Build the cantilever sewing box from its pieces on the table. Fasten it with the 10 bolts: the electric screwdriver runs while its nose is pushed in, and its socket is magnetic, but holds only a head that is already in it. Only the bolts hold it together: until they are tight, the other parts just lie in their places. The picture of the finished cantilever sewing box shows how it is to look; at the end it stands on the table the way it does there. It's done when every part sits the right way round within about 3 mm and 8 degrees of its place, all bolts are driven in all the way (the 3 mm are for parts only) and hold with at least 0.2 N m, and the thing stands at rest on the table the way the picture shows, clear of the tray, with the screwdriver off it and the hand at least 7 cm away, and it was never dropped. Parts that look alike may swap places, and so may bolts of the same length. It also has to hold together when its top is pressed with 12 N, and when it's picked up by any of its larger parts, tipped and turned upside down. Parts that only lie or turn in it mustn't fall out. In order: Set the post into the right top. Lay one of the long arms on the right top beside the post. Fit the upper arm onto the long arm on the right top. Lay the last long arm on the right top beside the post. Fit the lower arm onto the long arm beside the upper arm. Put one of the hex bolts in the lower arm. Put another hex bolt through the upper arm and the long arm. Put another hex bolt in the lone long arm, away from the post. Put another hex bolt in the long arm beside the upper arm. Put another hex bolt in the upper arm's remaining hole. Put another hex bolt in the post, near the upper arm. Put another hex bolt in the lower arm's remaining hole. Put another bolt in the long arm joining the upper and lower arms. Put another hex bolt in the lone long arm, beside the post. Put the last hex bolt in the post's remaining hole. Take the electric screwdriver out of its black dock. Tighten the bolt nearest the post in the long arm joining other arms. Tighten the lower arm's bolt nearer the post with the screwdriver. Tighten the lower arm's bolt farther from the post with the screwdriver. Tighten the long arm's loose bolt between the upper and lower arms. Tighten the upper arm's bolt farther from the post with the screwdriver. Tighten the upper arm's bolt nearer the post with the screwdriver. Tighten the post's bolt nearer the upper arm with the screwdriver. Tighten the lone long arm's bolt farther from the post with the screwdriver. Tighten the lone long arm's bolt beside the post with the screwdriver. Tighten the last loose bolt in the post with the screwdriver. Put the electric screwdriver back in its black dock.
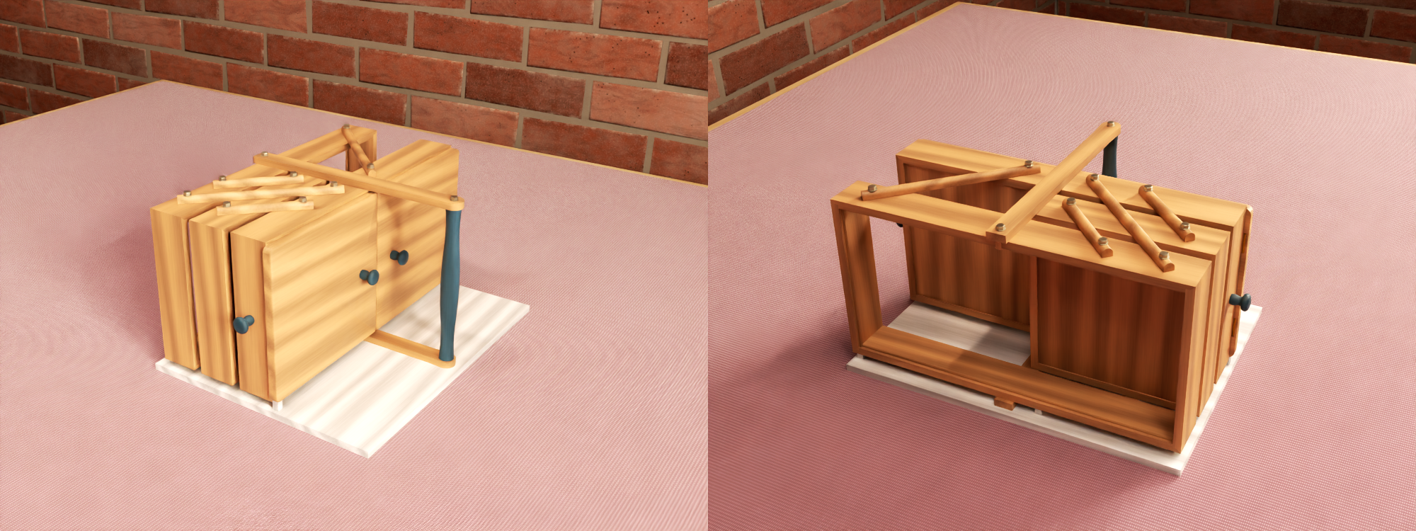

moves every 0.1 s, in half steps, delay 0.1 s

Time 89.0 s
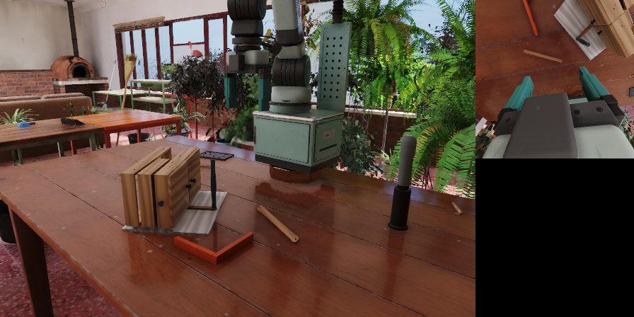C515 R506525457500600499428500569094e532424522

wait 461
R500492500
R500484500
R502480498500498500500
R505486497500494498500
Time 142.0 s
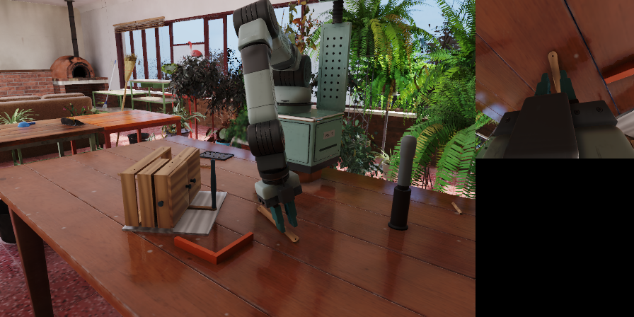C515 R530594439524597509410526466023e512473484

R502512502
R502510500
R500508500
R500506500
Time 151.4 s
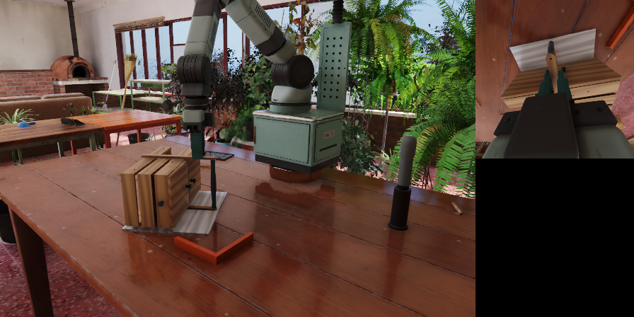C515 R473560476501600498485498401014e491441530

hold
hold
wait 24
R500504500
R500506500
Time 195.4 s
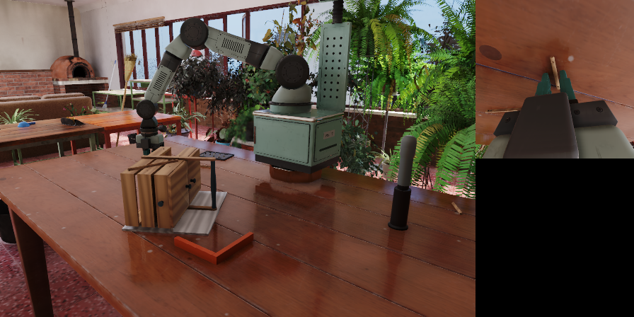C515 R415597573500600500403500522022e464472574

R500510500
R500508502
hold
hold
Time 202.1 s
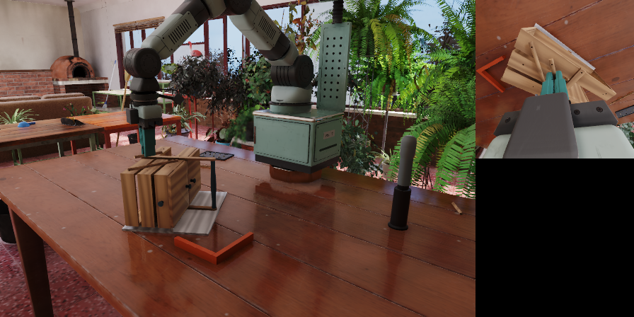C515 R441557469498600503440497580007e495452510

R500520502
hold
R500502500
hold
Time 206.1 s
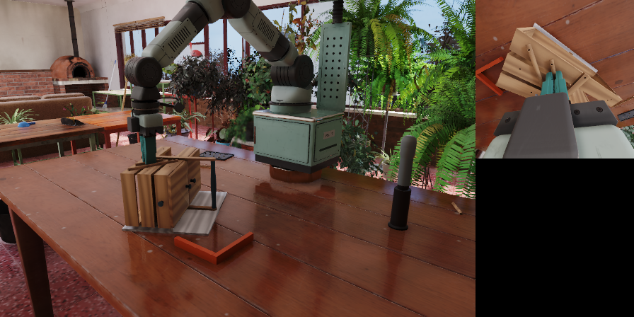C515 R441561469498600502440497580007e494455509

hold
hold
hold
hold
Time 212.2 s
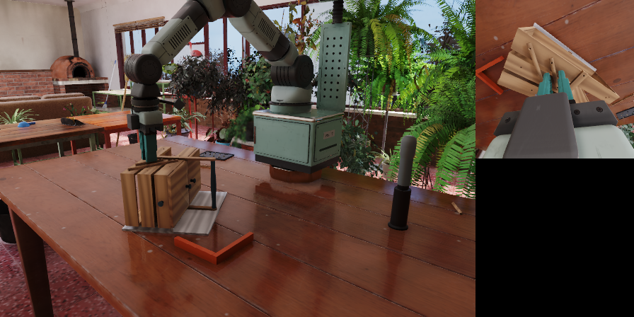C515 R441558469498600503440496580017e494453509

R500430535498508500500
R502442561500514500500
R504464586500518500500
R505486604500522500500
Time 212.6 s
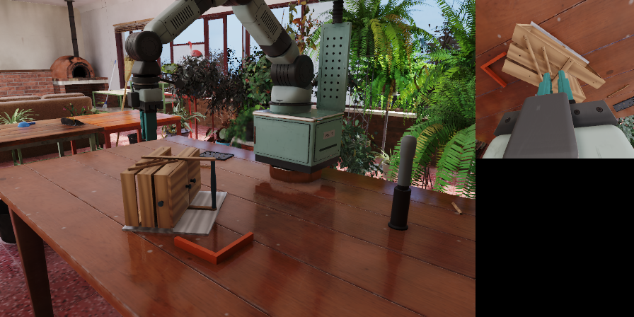C515 R441545475498600502444497583017e498444515

R507504608498522500500
R509516607498524500500
R511522609500524500500
R513526609500524500500
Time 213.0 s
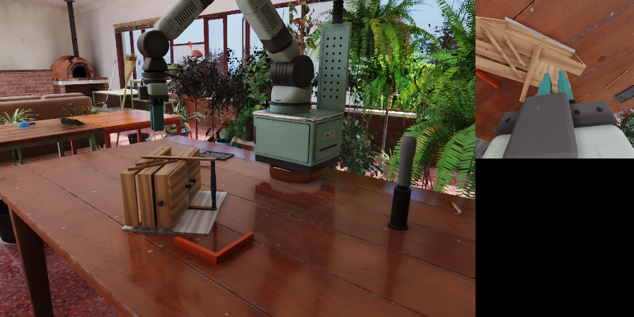C515 R442544497498600501458498591017e500436526

R511530605500524500500
R513532605500524500500
R516536602500524500500
R516538600498524500500
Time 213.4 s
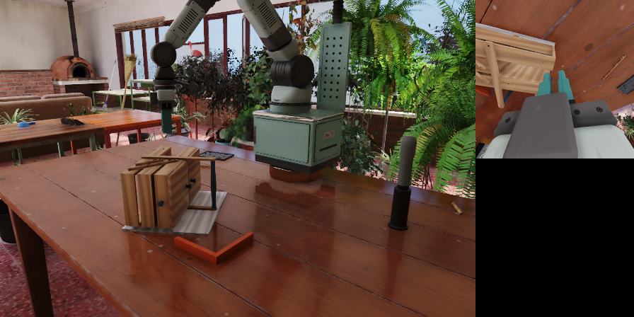C515 R445551519498600501475498597017e499433534

R518542602498524500500
R518544602500524500500
R519546598500524498500
R519548598500524498500
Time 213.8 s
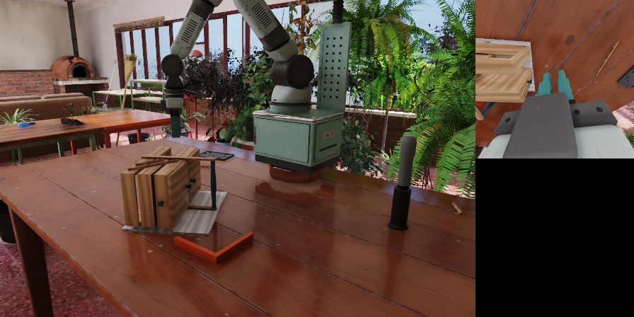C515 R448558537499600500489499599017e495433542

R521548595500524500500
R520550592500524500500
R521554595500524500500
R519558594500524500500
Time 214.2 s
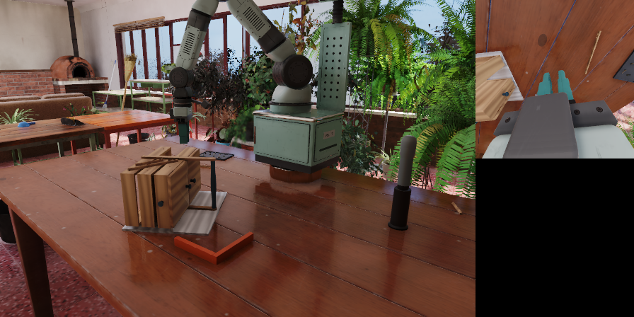C515 R452569560499600501509499600017e487437553

R520560590498524500500
R519562584498522500500
R516566576500520500500
R513564557500514500500
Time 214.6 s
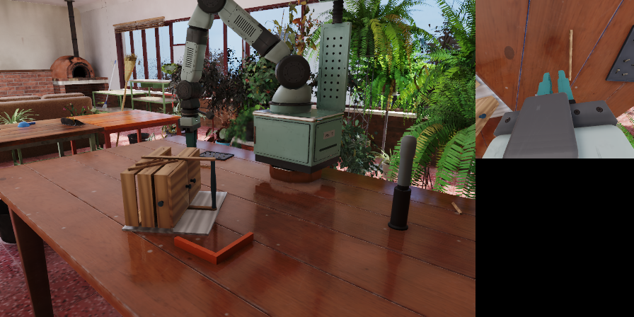C515 R455580576500600500523500597017e479445570

R509560532500510500500
R504550515
R501534504
R502518502
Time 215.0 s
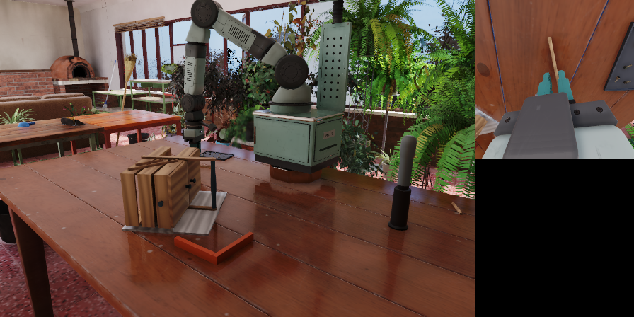C515 R458594586500600500533500595017e473455579

hold
R498502500
hold
hold
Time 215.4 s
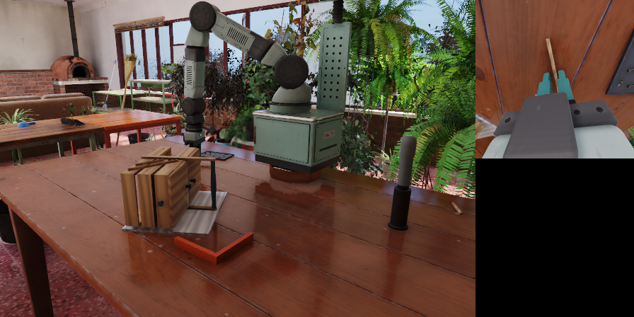C515 R457596587500600500533500595017e472457580

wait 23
R500502500
R500508500
R500510500
R498508498
R497504495
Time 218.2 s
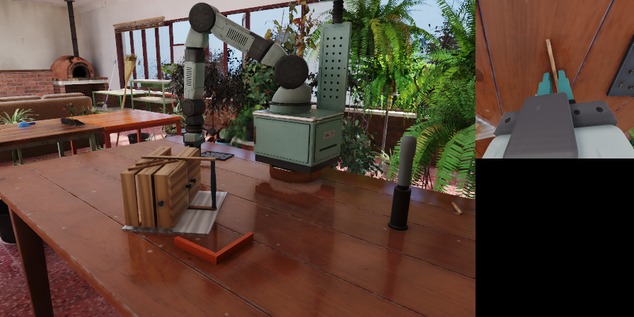C515 R458597587500600500533500595017e472458581

R496502489
R496500487
R496500487
R496500487
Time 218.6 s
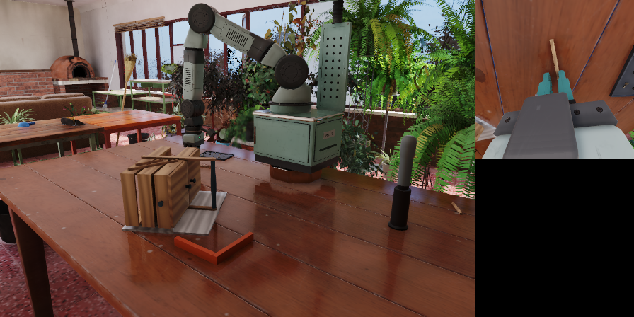C515 R457598585500600500533500595017e471459579

R496502485
R496502487
R498500489
R496498489
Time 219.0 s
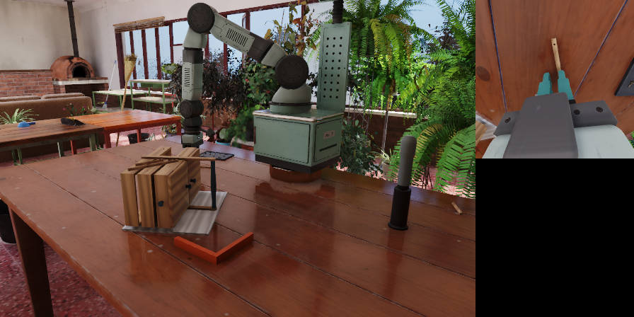C515 R456598582500600500533500595017e471459577

R497498491
R499498496500500500506
R501496504
R504494511
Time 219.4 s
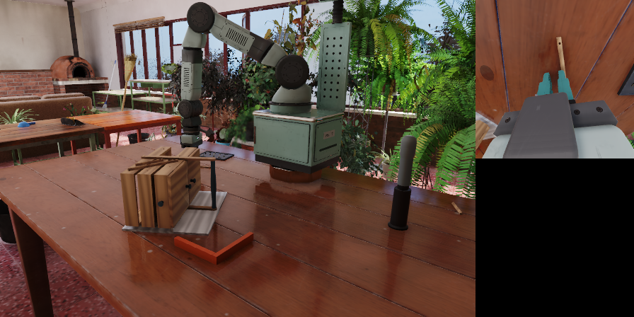C515 R455597581500600500533500595017e470459575

R507496519
R507498519
hold
hold
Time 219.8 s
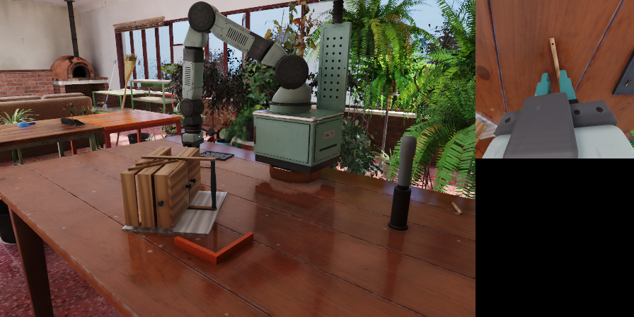C515 R457597584500600500533500595023e471458578

hold
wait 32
R500500502
R501502504
R501506504
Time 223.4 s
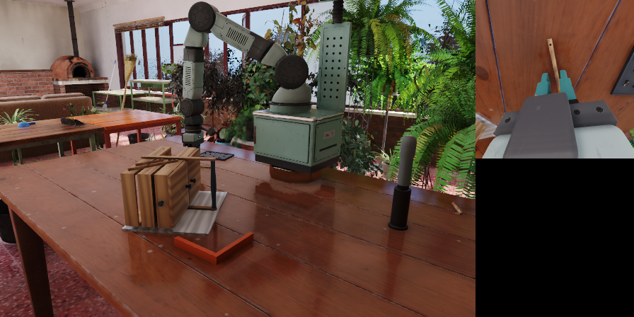C515 R457597584500600500533500595023e472458578

R501508504
R502508502
R500506500
R500508500
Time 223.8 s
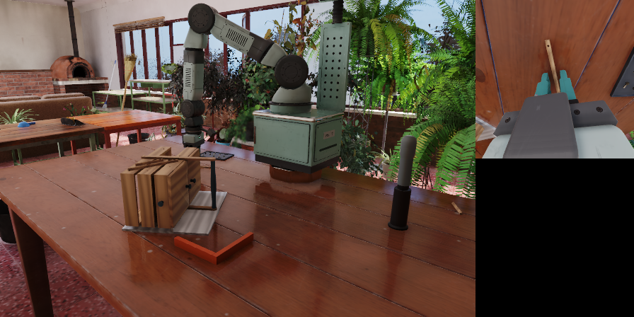C515 R457598585500600500533500595023e471459579

hold
R502504500
R500502500
R500502500500500500478
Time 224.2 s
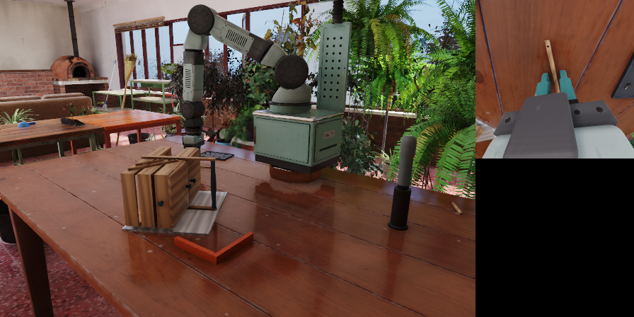C515 R457599585500600500533500595023e471460580

hold
hold
hold
hold
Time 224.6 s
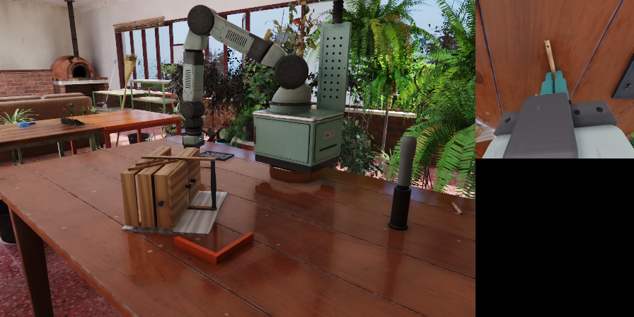C515 R457599585500600500533500595007e470460580

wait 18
R500498500
R500490500
R500476498
R499454492500502500500
R497432481500504500500
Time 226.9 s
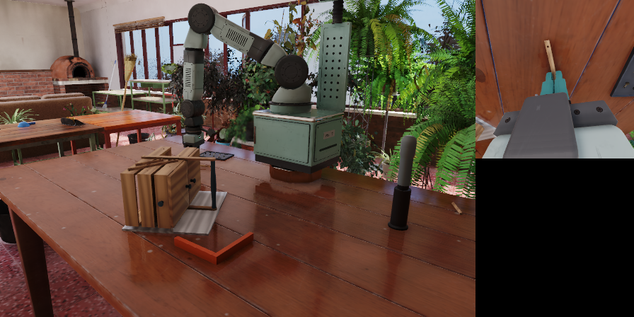C515 R457597585500600500533500595007e471458579

R493420456500508500500
R490420434500514498500
R487426417500518498500
R486432411500518498500
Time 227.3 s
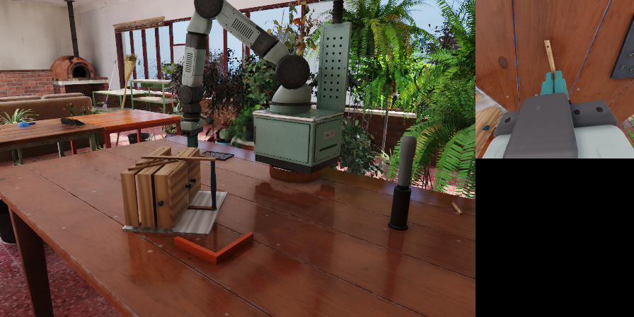C515 R456582577500600500538500592007e479446568

R487438407500518500500
R487442405502518500500
R487446403502520500500
R488446401500520500500
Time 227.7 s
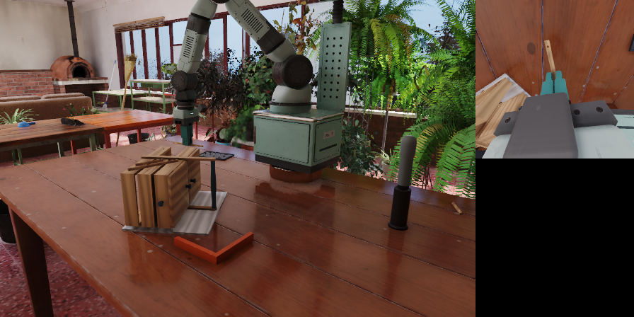C515 R453569558500600500550500587007e488437548

R490450399500520498500
R491452395500520498500
R493456395500520500500e547494433
R493456392500520500500
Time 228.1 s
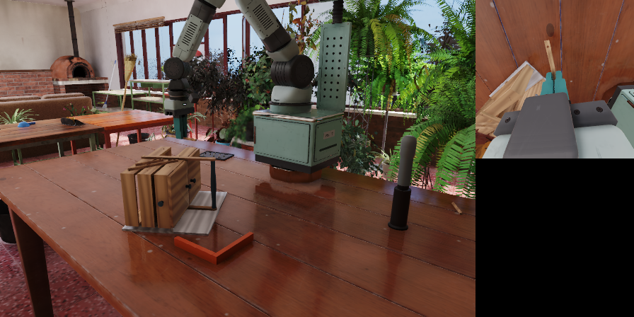C515 R451559537501600501562499579007e498434533

R495462394500520500500
R496466390500520500500
R499478396500520500500
R498492400500518500500
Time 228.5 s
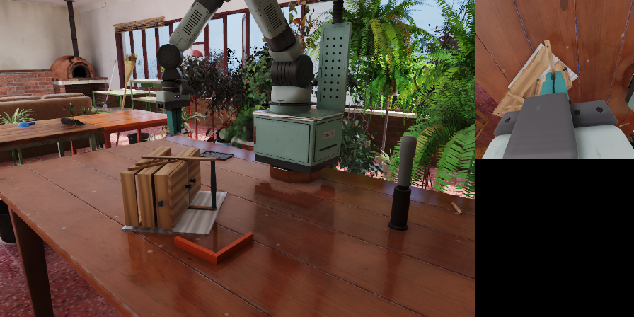C515 R450550515501600501572499569007e507434521

R498516423500516500500
R498536447500510500500
R500546474500506500500
R502544490
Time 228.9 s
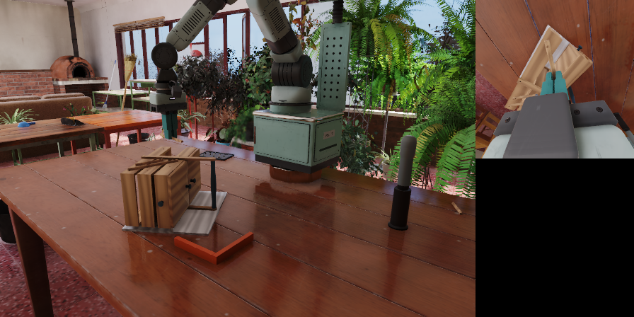C515 R450552499501600501580499561007e509439512

R500534498
R500524500
hold
R500504500
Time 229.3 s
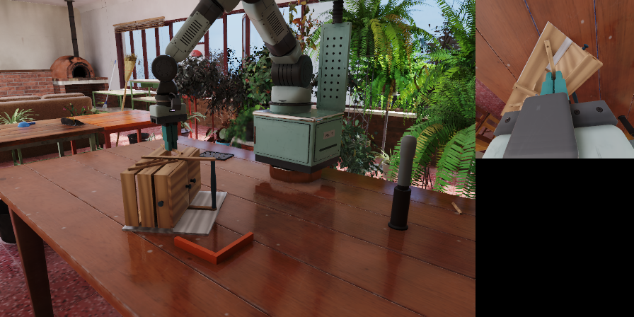C515 R450560497501600501580498560007e506443509

R500500500
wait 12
R500502500
R500504500500500502500
R500506500
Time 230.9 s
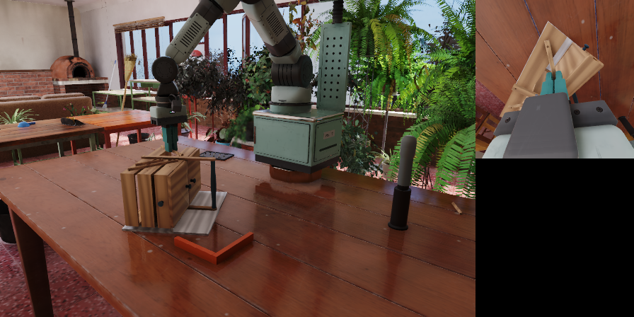C515 R450560497501600501580499560007e506443509

R500504500
R500504500
hold
hold
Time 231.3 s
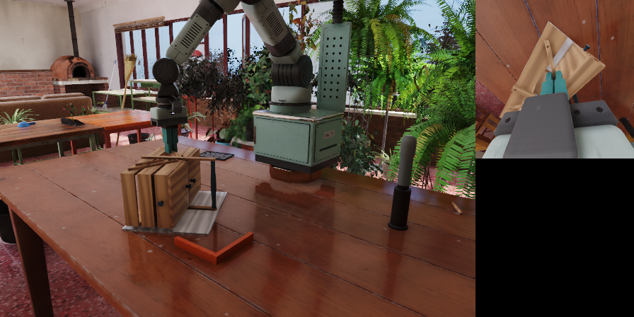C515 R450561497500600501580499560007e506444509

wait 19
R500502500500500500514
R500502500500500500510
hold
R500500500
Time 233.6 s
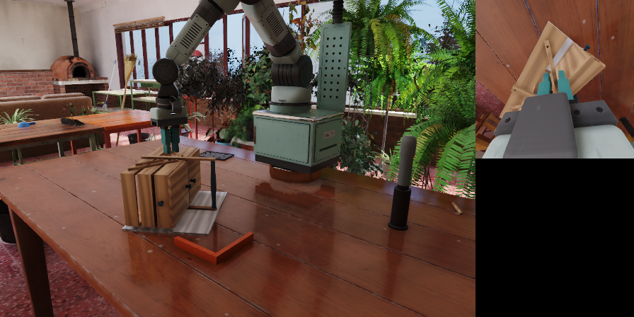C515 R450561497500600500580499560017e505444509

hold
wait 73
R500494500
R500484500
R500464500
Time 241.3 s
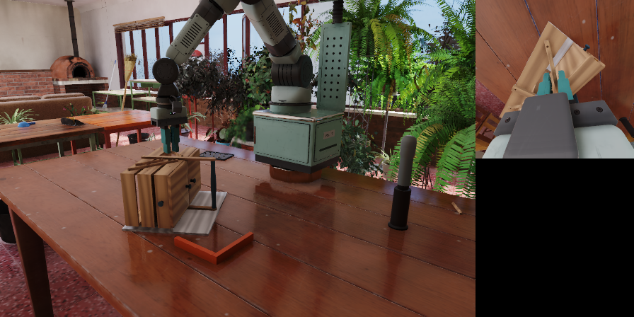C515 R450561497500600501580499560017e506444509

R500438500
R501416496500498500500
R506402491
R511396482500494500500
